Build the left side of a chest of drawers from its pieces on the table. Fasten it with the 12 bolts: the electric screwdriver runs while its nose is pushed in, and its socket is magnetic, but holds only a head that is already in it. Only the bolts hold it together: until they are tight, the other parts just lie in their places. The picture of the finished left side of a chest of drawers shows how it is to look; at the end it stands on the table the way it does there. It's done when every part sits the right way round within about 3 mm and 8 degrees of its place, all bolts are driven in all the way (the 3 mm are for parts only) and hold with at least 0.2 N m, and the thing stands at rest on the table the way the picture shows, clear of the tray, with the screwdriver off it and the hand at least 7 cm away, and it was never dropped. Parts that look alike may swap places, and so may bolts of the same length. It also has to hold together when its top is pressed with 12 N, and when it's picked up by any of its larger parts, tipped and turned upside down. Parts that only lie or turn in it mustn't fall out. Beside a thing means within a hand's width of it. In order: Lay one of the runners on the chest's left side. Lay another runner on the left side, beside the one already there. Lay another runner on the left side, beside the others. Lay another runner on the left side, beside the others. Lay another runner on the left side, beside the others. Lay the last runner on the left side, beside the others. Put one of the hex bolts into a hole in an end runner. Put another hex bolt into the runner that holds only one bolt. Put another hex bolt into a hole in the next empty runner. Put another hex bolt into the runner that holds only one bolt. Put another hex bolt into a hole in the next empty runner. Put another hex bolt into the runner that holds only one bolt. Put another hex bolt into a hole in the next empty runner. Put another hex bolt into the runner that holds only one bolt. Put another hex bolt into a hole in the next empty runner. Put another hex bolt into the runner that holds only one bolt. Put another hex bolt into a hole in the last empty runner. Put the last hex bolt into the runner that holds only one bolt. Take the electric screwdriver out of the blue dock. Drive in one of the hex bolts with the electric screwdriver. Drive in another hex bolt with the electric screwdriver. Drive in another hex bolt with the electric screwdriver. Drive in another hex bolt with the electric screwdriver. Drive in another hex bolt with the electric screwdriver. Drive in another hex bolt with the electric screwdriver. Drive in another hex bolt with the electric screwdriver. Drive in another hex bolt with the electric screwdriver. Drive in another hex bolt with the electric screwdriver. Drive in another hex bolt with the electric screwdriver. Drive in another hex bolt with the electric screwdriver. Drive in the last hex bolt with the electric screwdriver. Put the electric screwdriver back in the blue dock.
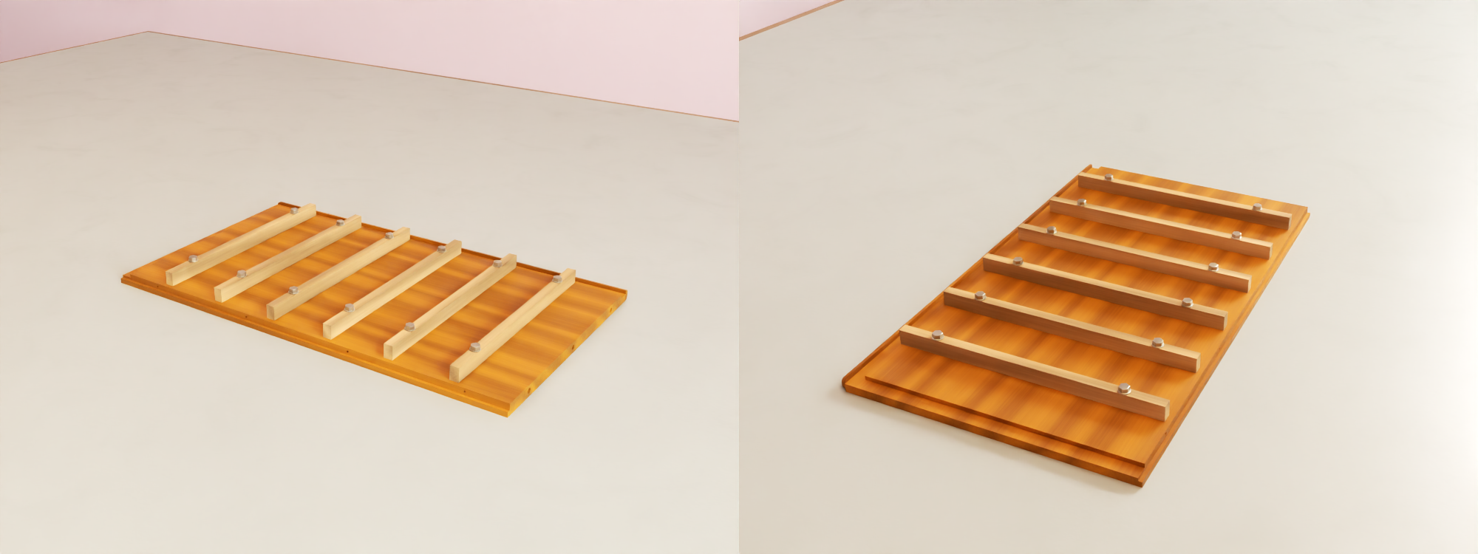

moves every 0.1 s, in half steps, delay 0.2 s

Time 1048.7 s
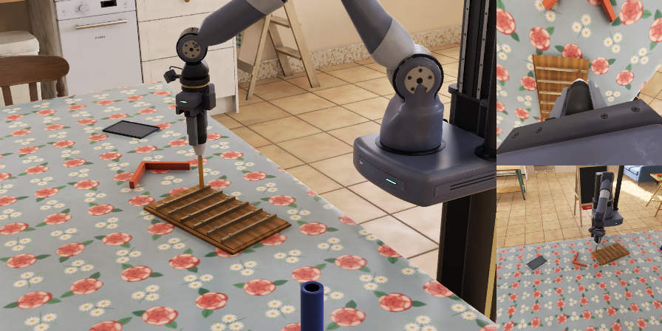C523 R463656655499600500542500591036e531547654

hold
hold
R500530500
hold
R502530501
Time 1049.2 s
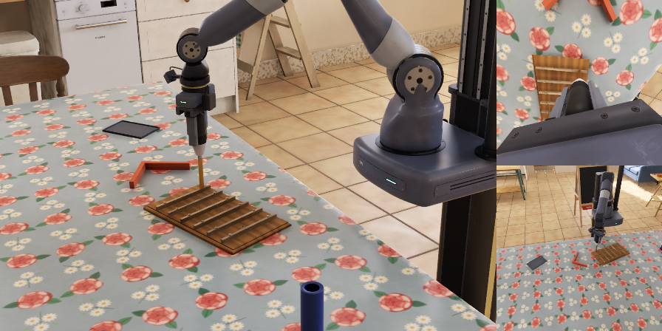C523 R464656655499600501542500591036e531547654

hold
hold
hold
hold
hold
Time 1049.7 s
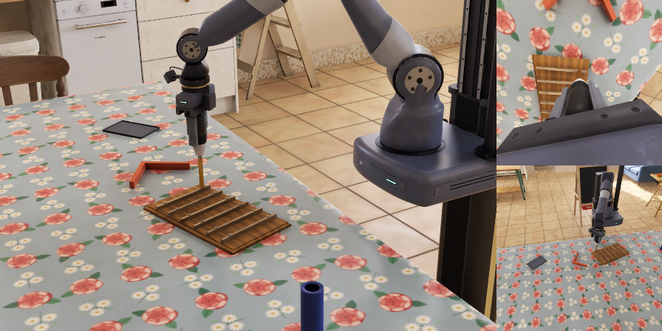C523 R464656655499600500542500591036e531547654

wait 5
R500522500
R500512500
R502510501
hold
hold
hold
hold
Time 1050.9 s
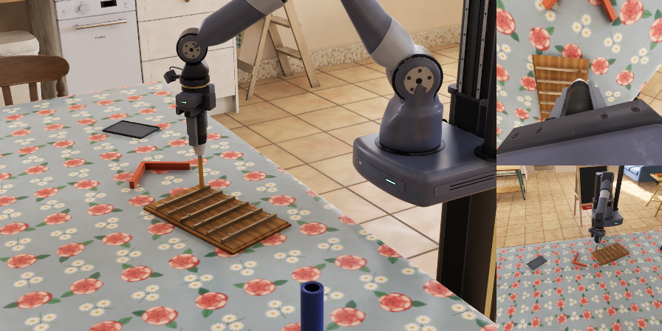C523 R464656655499600500542500591036e531547654

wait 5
R501508498502500501500
R499508496502500499500
R498506491507500496500
R495508486512500495500
R494508482514500493500
R492510481516500494500
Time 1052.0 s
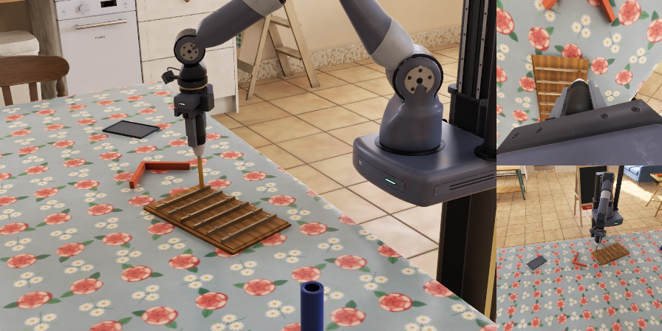C523 R463656654501600505542495591036e530547653

R492510481516500494500
R492510481514500493500
R492512481514500493500
R492512481514500493500
R492514481514500493500
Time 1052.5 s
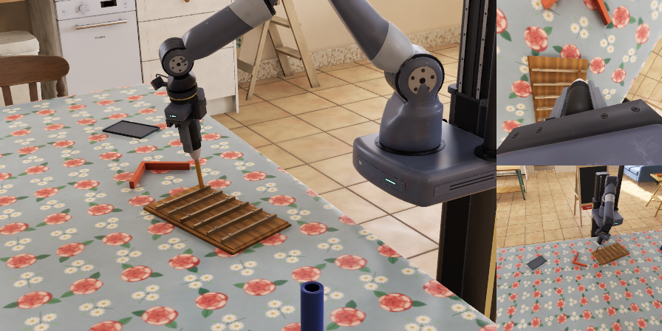C523 R461657649509597522541476588036e525552646

R492516481514500493500
R492516481514500493500
R494516484512500495500
R495514486509500496500
R498510491502500499500
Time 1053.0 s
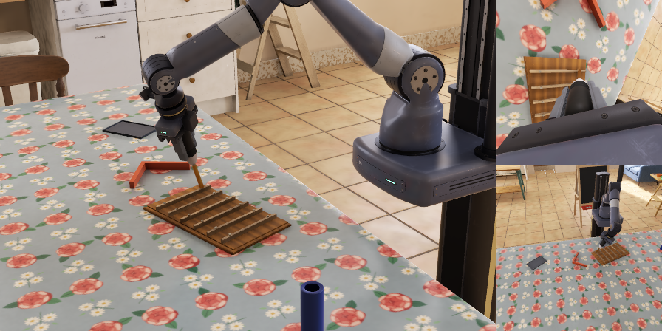C523 R458659644517591539538458582036e519561638

R499502496498500499500
R499492496
R502482501491500504500
R506472510484500506500
R510466523479500509500
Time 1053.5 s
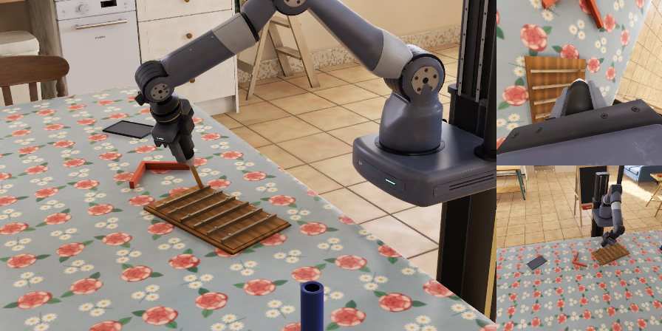C523 R457658641519589542537454581036e517564635

R513466528474500512500
R516468533472500513500
R516472535472500513500
R517474536472500513500
R516476533472500513500
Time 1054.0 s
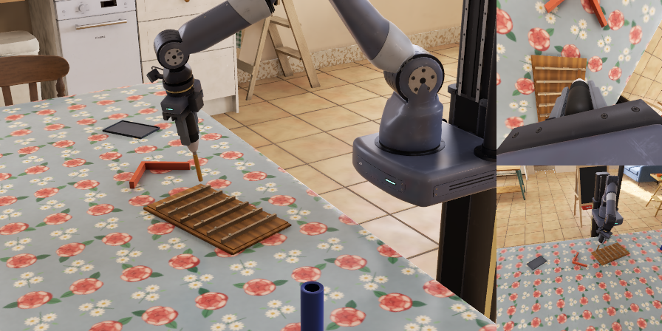C523 R460650648509598520541478589036e526551644

R514482526477500510500
R508492517486500507500
R504496507493500502500
R503498503
hold
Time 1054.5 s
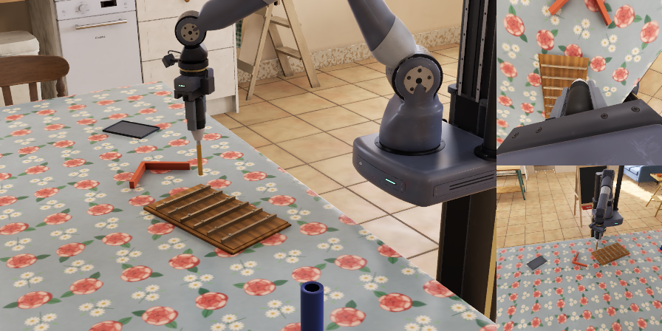C523 R463647655499600500542500591036e536543654

R502498501
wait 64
R502492501
R502482501
R505472489
R512464472501502498500
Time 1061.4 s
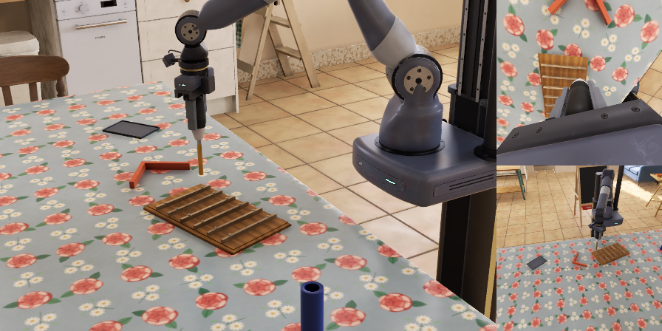C523 R464646655499600500542500591036e536543654

R520464449501504496500
R525474428501504496500
R527484414502506494500
R528486410502506494500
R528486408502504494500
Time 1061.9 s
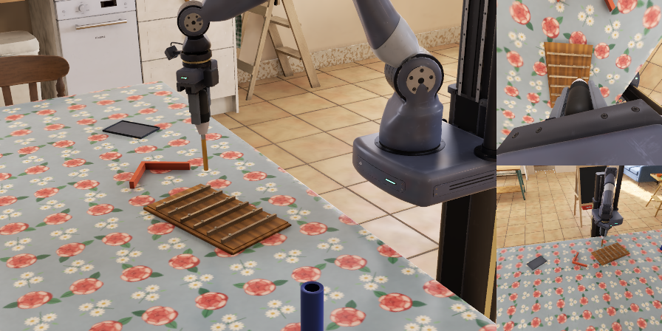C523 R468639642502600501544498590036e540540650

R531488407501504496500
R531490407501504496500
R533488407501504496500
R532488409502504499500
R535490408502504499500
